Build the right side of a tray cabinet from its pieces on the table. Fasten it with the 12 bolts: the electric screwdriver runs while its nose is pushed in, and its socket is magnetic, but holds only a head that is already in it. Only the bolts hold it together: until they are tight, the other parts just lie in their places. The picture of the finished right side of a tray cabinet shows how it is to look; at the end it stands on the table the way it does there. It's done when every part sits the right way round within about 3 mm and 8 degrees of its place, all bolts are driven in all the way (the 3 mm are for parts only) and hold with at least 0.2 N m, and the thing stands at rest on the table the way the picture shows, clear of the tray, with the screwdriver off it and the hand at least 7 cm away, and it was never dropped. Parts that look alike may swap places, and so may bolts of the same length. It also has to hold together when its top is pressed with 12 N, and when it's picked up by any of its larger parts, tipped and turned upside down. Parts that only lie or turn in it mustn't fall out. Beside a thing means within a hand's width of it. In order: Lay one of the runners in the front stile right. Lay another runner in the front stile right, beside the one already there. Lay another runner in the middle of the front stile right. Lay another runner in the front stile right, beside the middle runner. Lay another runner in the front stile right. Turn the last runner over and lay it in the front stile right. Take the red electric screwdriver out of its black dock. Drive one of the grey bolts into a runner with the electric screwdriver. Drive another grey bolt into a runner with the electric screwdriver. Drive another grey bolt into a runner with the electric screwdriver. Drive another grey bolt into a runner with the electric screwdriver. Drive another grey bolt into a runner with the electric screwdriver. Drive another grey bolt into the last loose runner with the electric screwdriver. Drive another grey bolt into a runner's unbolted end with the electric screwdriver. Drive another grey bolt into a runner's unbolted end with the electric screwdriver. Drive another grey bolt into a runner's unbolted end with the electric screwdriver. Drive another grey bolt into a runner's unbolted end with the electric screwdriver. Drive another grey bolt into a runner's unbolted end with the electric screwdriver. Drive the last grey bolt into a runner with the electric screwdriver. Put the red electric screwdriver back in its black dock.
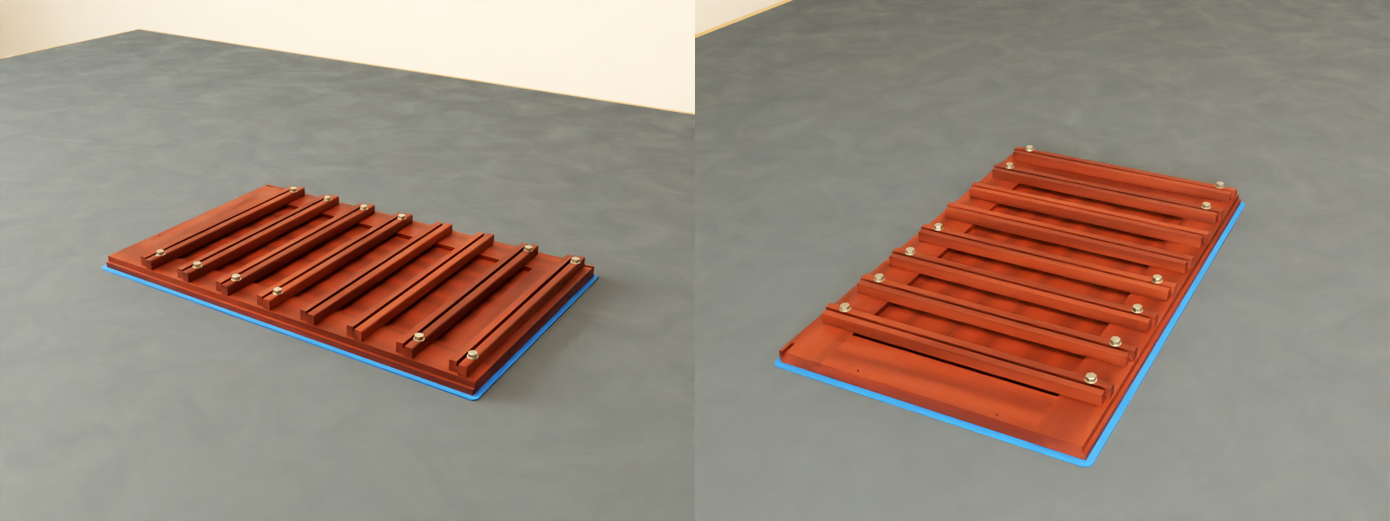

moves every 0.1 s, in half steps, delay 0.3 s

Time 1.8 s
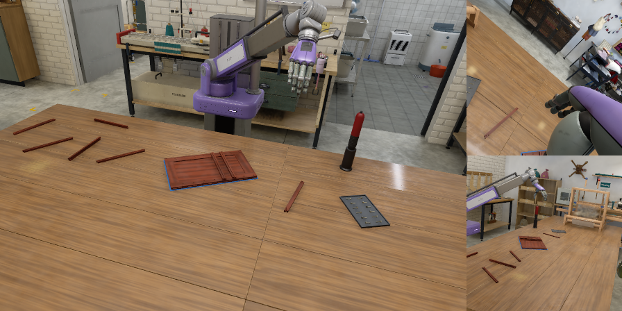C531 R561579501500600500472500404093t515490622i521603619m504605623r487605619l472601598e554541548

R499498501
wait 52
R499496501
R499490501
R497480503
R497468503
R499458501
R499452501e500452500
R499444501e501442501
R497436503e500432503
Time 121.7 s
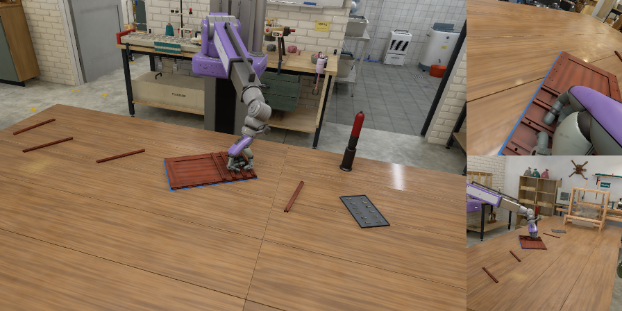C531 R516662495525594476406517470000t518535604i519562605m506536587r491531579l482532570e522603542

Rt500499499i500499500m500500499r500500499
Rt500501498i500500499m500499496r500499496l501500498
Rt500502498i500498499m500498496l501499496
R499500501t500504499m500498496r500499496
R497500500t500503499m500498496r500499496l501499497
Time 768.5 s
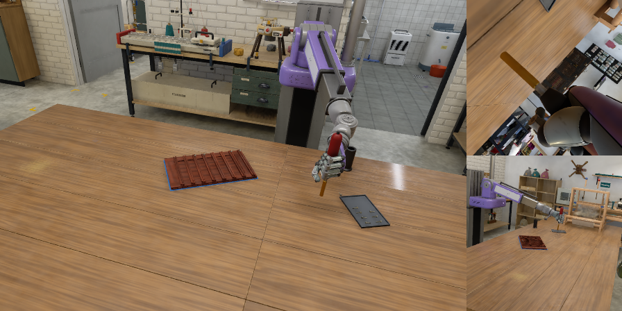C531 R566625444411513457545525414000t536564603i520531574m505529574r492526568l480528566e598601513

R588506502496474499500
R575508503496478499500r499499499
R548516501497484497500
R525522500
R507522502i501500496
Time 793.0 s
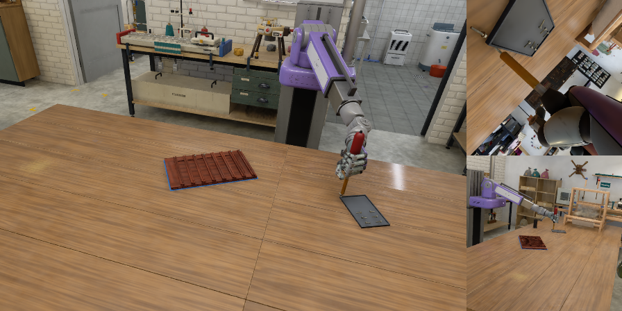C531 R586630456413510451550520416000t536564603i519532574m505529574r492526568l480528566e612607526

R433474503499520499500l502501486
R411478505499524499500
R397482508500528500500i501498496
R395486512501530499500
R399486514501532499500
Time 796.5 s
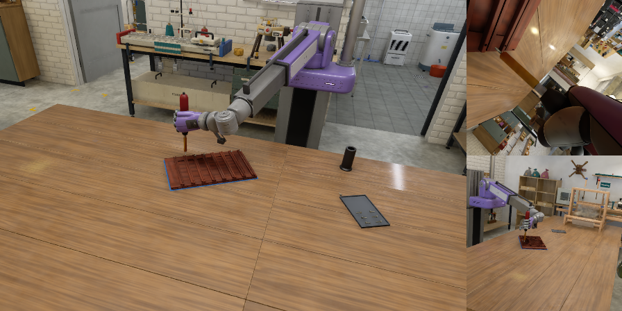C531 R456625527460509591411520459000t536564603i519532574m505529574r491526568l480528566e513605513

R501498501
hold
hold
hold
Rr499500499
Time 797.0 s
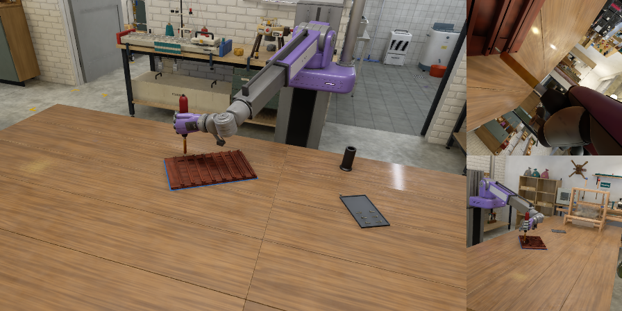C531 R456627527460510591411519459000t536564603i519532574m505529574r492527568l480528566e513606513

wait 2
Rr500499498
hold
R501498504499500501500
R503498506
R503500509499500501500
R503500509i501498496
R501500507500500500500
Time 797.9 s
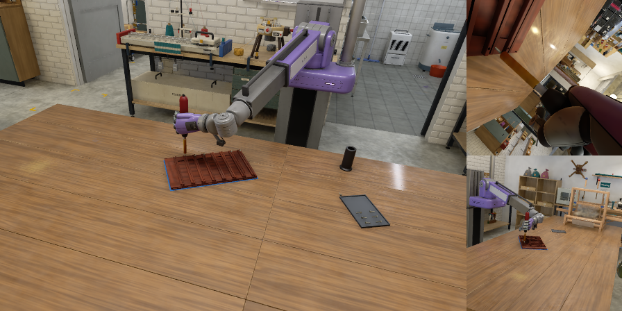C531 R456627527460509591411519459000t536564603i519532574m505529574r492526568l480528566e513606513

R501498504
Rl502501487
hold
Rr499500499
R501496501
Ri501499496
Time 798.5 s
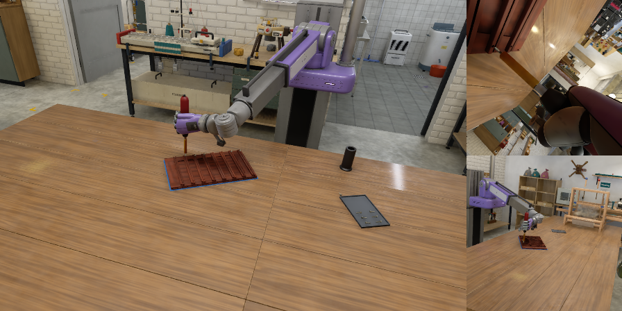C531 R456627528460509591411519459000t536564603i519531574m505529574r491526568l480528566e514607514

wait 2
R501498501
R501500501r500500498
Ri501500497
hold
R500498503
R501500504
hold
R501500501
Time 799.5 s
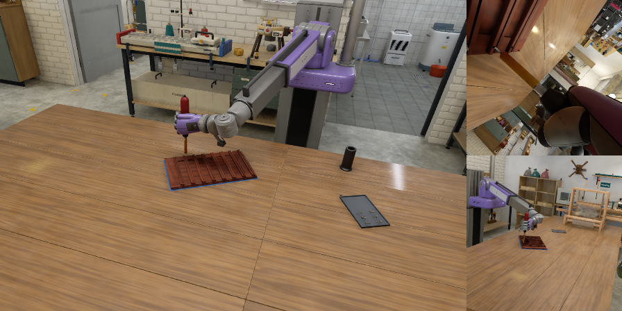C531 R456628528460509591411519459000t536564603i519532574m505529574r491526568l480528566e514607514

hold
Rr500500499
R501498501
hold
hold
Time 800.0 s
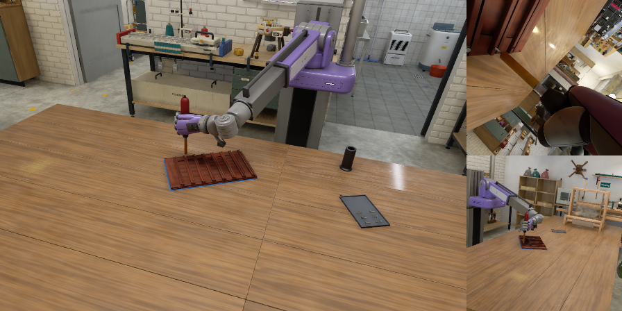C531 R456628528460509591411519459000t536564603i519532574m505529574r492526568l480528566e514608514

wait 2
Ri500499496
hold
R500498503
Rr501500498
R500500503
hold
R501498501i501499497r500500498
R501498501
hold
Rr499500498
R501498501
R501500501
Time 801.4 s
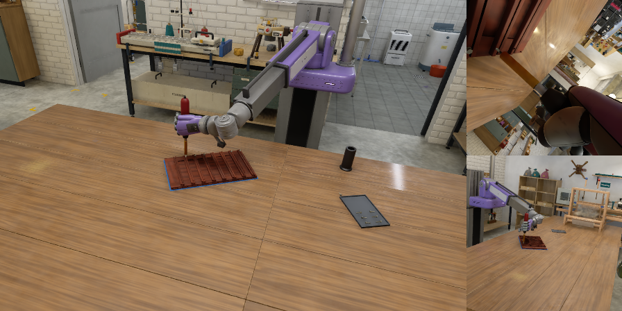C531 R456629528460508591411519459000t536564603i519532573m505529574r492526568l480528566e514608514

hold
R500498503
hold
R500498503l501501487
hold
R501500501
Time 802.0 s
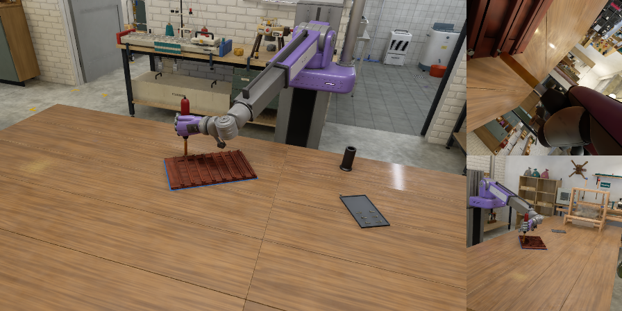C531 R456629528460508591411518459000t536564603i519531573m505529574r492526568l480528566e514609514

Ri502499497
hold
R500498503r500499499l502501487
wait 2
R501498501i501499497
R501500501
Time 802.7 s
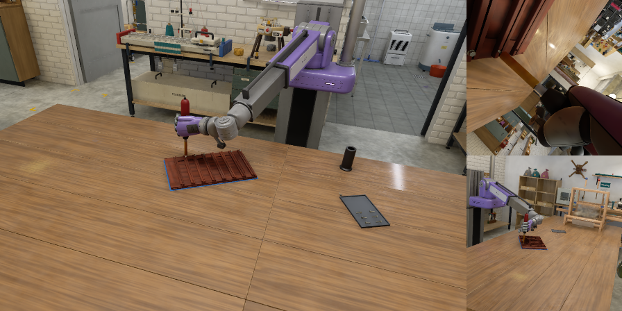C531 R456630528460509591411518459000t536564603i520531574m505529574r492526569l480528566e514609514

Rr500500498
hold
Ri500499496
R500498503
hold
R500500503
hold
hold
Rr500501499
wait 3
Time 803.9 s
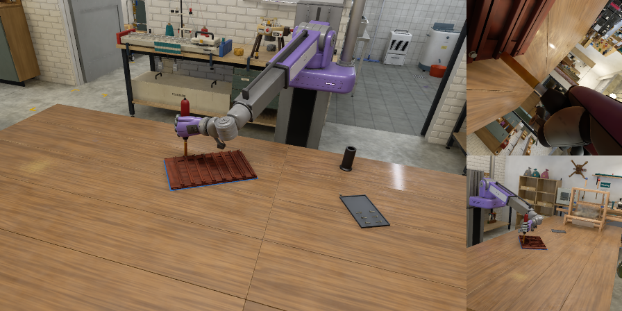C531 R456631528460509591411518459000t536564603i519531574m505529574r492526568l480528566e514610514

Rr500500498
hold
hold
Ri501499497
hold
R501502501l503501486
Rr500499498
R501504501
Rl502501486
R499504501
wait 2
R501502501501500501500
R501504501l502501487
hold
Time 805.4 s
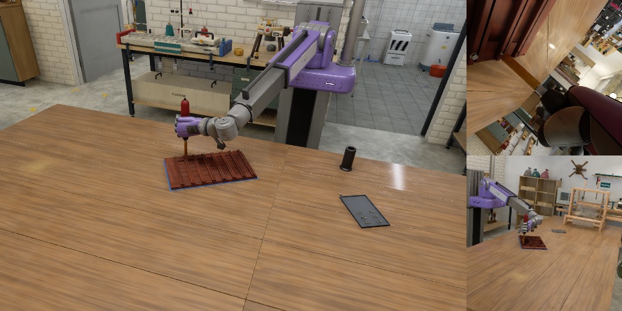C531 R456631528460510591411518459000t536564603i519531574m505529574r492526568l480528566e514610514

hold
R499504501
hold
Rr499500499
hold
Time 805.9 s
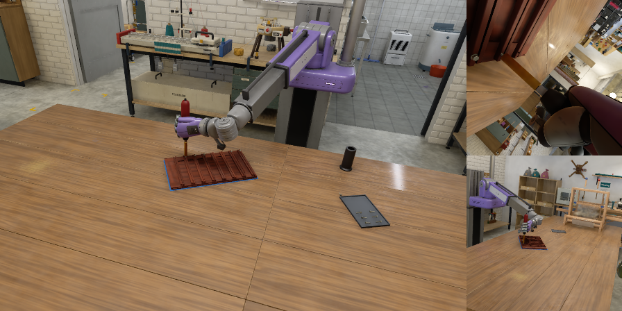C531 R456632528460510591410518459000t536564603i519531574m505529574r492526568l480528566e514610514

hold
R501504501
hold
R499504501r501501498
R499504501
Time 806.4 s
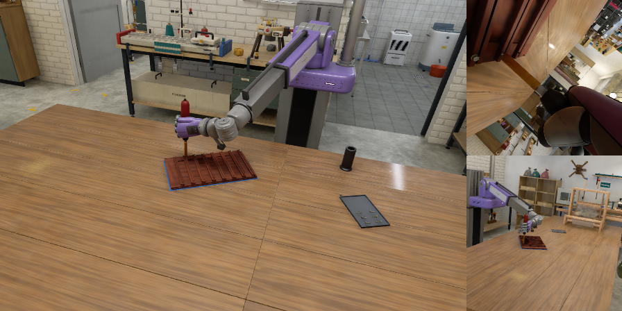C531 R456632529460510591411518459000t536564603i519531574m505529574r491526568l480528566e514611514

hold
hold
hold
hold
Rr500500498
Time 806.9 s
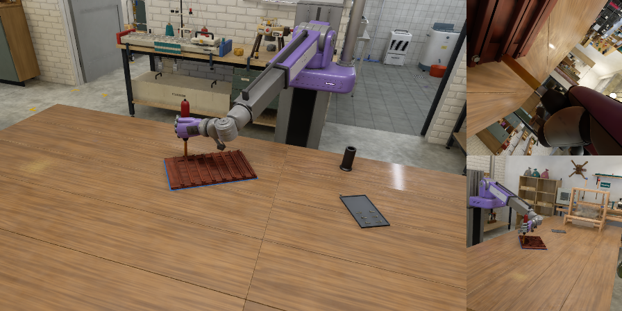C531 R456632529460510591411518459000t536564603i519531574m505529574r492527568l480528566e514611514

hold
hold
Rr500499499
hold
R500504503l503502487
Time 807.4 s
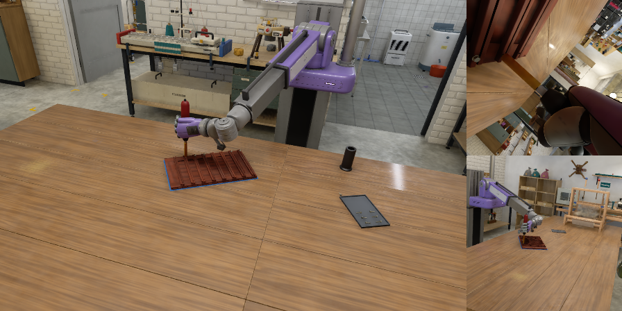C531 R456632529460510591411518459000t536564603i519531574m505529574r492527568l480528566e514611514

hold
R500504500r500500498
R500504500
Ri502500497
R500504503l502501487
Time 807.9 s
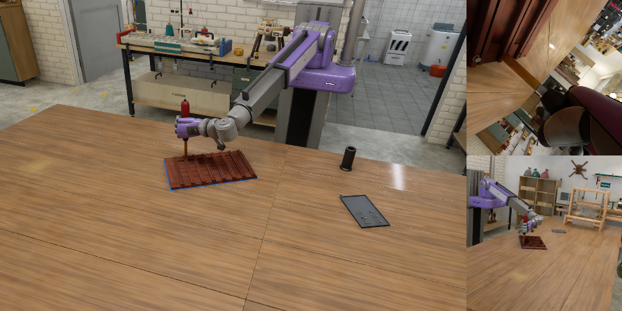C531 R456632529460510591410518459000t536564603i519531574m505529574r492526569l480528566e514611514

hold
hold
R500504500i501499496
hold
hold
